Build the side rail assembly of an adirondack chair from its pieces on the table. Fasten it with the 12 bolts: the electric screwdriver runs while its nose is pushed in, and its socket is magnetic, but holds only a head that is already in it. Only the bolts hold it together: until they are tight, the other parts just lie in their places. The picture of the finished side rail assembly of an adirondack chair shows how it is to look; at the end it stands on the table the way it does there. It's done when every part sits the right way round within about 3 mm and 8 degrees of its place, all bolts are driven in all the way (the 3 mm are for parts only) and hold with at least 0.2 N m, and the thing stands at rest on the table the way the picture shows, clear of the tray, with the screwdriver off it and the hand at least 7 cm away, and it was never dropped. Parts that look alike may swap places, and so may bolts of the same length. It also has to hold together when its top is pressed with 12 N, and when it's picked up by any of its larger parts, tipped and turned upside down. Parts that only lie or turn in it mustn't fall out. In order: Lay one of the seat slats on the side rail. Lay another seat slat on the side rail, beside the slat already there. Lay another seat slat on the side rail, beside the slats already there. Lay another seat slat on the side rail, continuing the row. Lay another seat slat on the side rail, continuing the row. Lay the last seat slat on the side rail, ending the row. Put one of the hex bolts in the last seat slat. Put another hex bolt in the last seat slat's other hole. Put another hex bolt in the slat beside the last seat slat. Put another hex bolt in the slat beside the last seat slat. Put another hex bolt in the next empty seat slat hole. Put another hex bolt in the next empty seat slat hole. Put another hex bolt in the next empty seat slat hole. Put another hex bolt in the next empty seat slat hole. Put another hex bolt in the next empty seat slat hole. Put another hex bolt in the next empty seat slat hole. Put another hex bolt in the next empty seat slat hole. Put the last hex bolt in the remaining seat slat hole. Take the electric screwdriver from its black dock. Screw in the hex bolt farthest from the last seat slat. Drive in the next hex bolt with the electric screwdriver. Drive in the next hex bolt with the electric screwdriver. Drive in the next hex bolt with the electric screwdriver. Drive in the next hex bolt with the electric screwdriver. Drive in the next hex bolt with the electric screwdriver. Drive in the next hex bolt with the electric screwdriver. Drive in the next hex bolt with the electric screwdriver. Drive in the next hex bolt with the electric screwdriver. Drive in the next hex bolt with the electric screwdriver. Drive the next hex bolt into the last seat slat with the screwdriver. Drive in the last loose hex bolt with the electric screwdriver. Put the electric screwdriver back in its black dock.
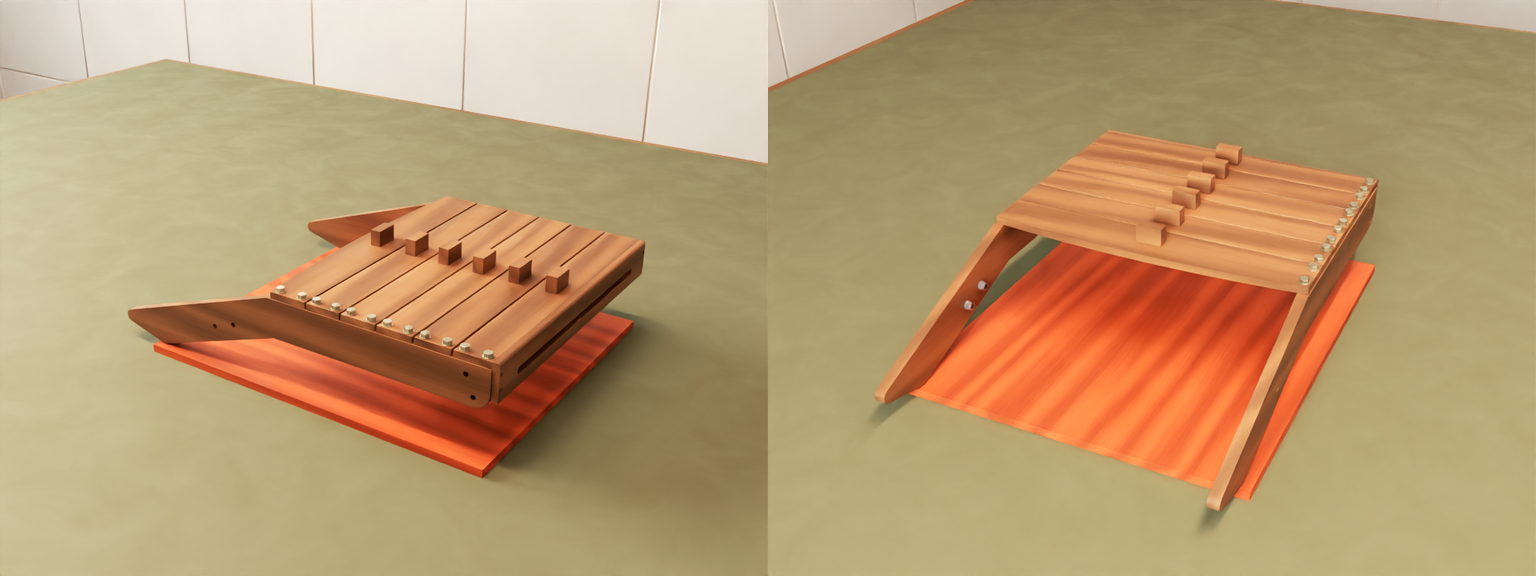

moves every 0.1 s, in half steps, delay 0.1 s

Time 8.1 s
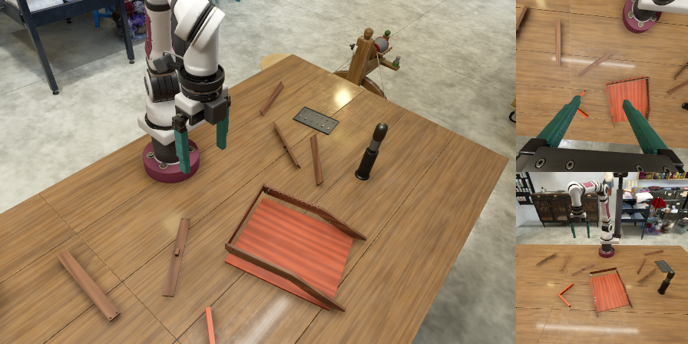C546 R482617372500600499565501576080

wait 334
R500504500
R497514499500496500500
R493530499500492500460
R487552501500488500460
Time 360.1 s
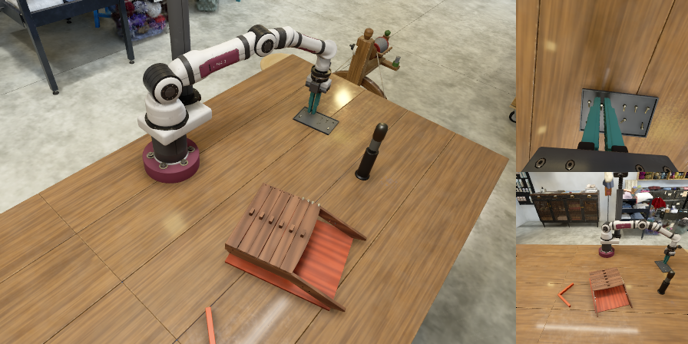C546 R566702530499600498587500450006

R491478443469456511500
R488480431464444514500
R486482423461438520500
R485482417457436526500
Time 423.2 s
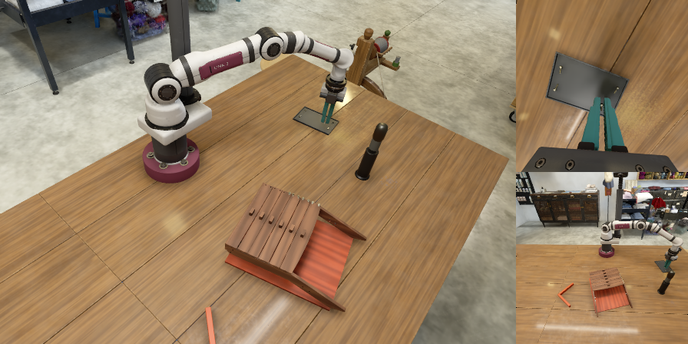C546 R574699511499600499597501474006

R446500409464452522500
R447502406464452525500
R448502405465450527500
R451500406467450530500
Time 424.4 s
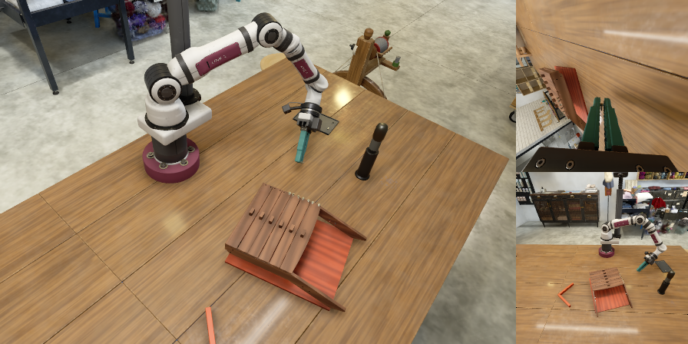C546 R546695454482565426550571550006

R473470428470452556500
R478468432471454558500
R484468440472456560500
R487468448471456562500
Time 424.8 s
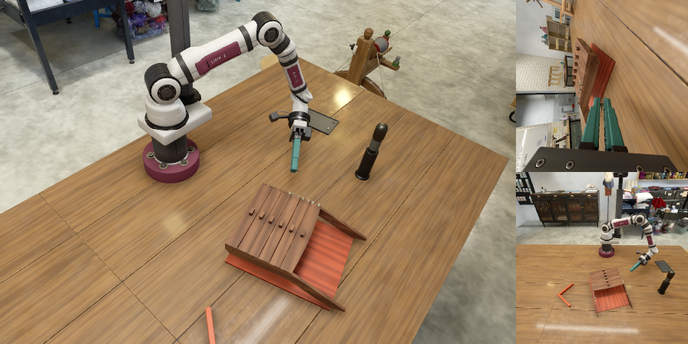C546 R540688437492539408492592539006

R489468453471458562500
R492468458471460562500
R496470465471460562500
R500474472471460562500
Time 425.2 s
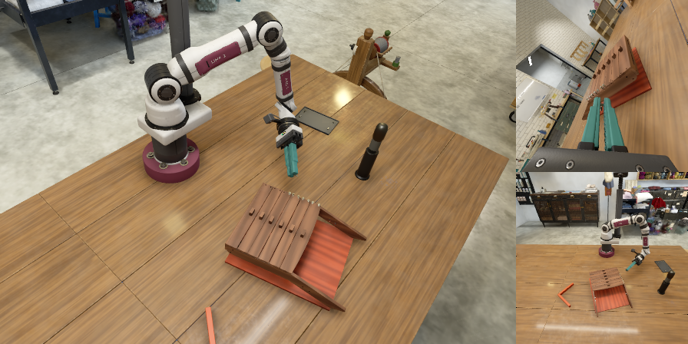C546 R538682427509519402443581511006

R502476478470462561500
R503480485468464562500
R503486489470464561500
R502492495471466558500
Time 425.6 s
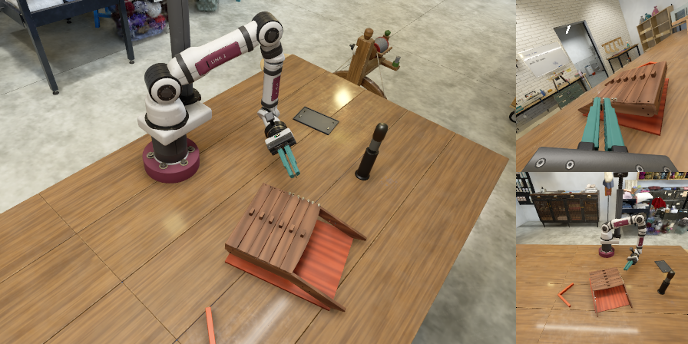C546 R539678424531507405414545475006

R502498499474470552500
R503502501478476542500
R500506500485484529500
R498508501492492514500
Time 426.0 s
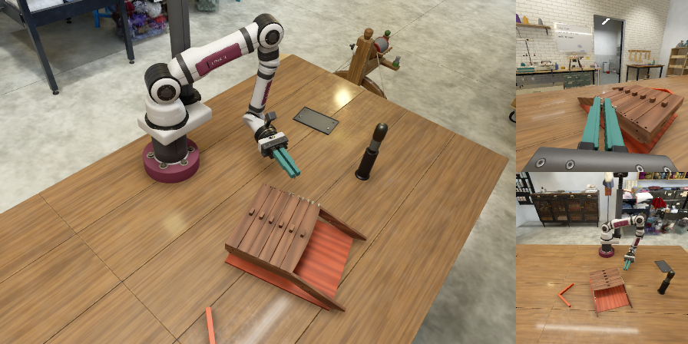C546 R539678423548505413412506452006

R500508500497496506500
hold
R500502500
hold
hold
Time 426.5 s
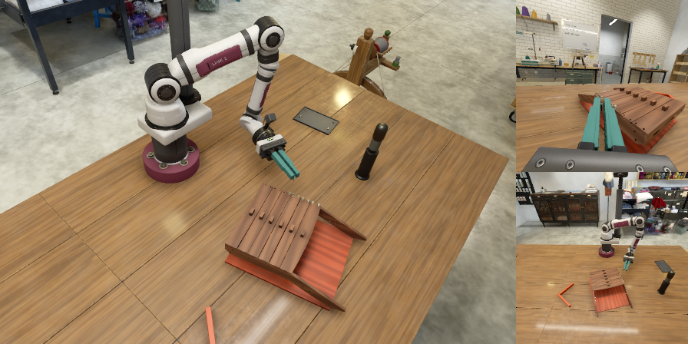C546 R539679423550505414414501450006

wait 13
R495500496
R491500489
R485500481
R481500474
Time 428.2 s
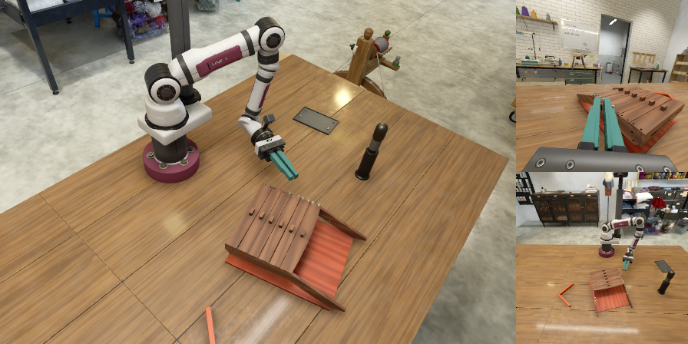C546 R538679422551505414414501449006

R477500472
R478502473
R484504479
R489506485
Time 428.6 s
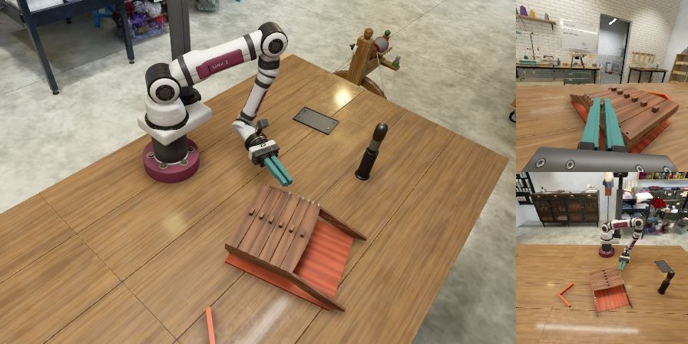C546 R533679416551505414414501449006

R493508492
R498508497
R500508500
R500508500
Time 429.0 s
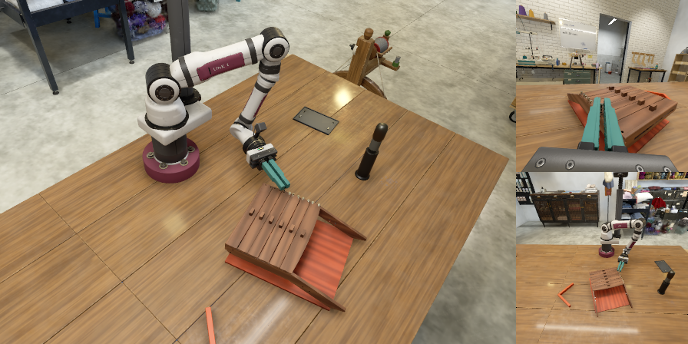C546 R532681415550505414414501450006

R500506500
R500504500
R500504500
hold
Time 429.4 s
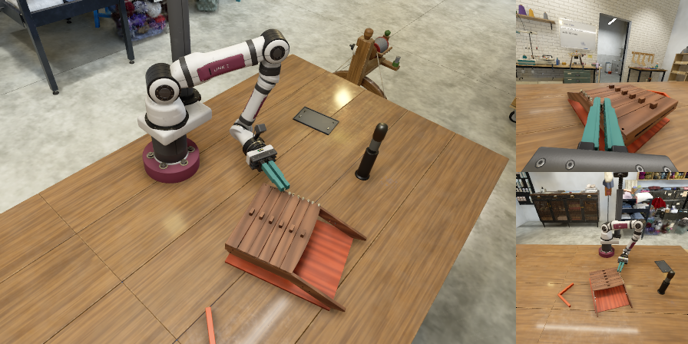C546 R532682415550505414414501450006

hold
hold
hold
hold
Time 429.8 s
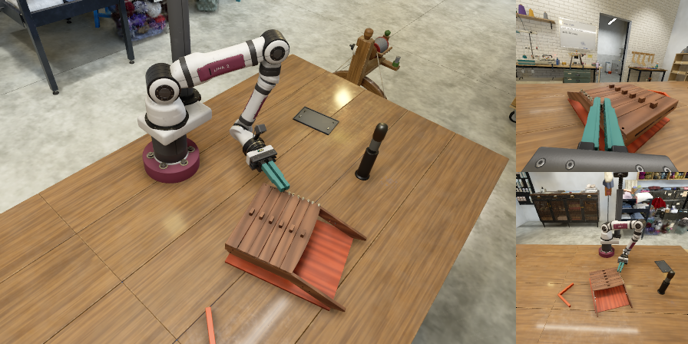C546 R532683415550505414414501450006

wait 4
R500502500
R500504500
R500504500
R500504500
R500504500
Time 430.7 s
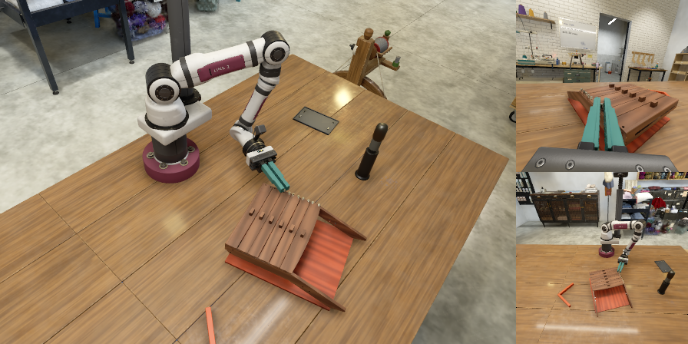C546 R532683415550505414414501450006

R500504500
hold
R500502500
hold
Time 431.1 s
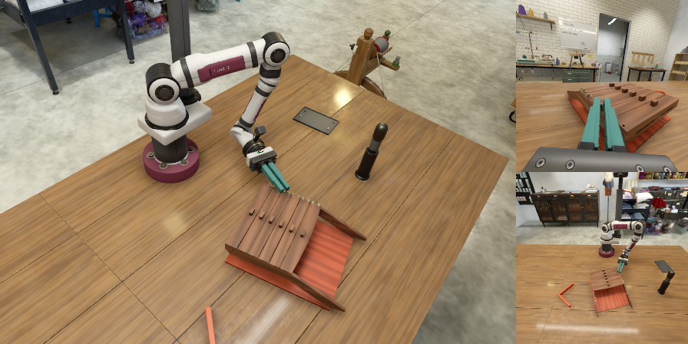C546 R532684414550505414414501450006

hold
hold
hold
hold
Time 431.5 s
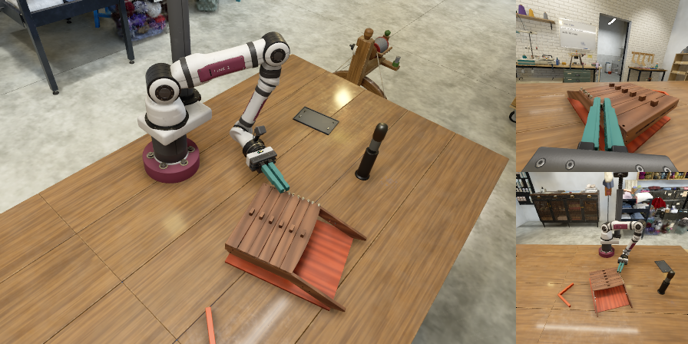C546 R532684414550505414414501450006

R500502500500500500514
R500502500500500500504
hold
hold
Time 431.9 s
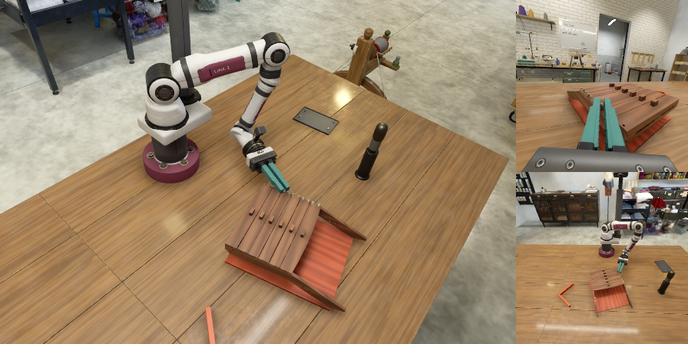C546 R532684414550504414414501450014

hold
hold
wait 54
R499498503
R497494506
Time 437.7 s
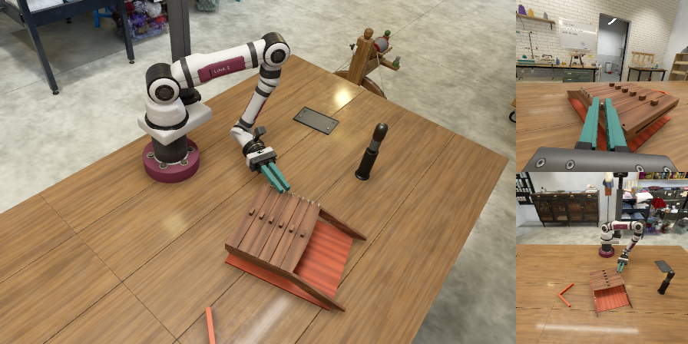C546 R532684414550505414414501450010

R497490515503500501500
R500486528507502501500
R509486543513506499500
R522492559522510499500
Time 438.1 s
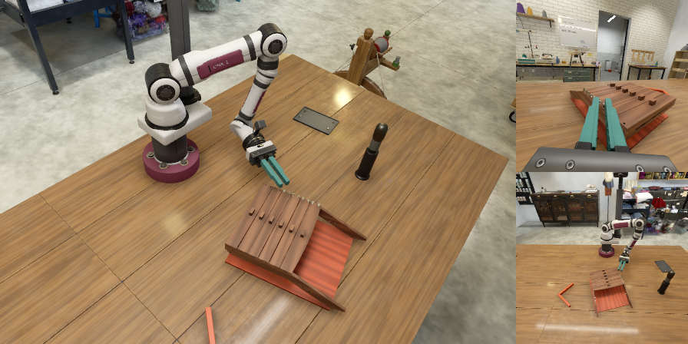C546 R532682418550507414413502450010

R535500574533514497500
R545508587542518497500
R552516595547520498500
R555518597547518498500
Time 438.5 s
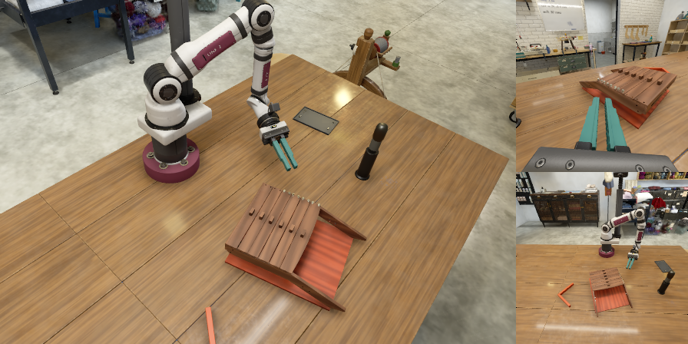C546 R540682436539529413408515464010

R556518599549518497500
R554520600549518497500
R553518598549518497500
R555518597549518497500
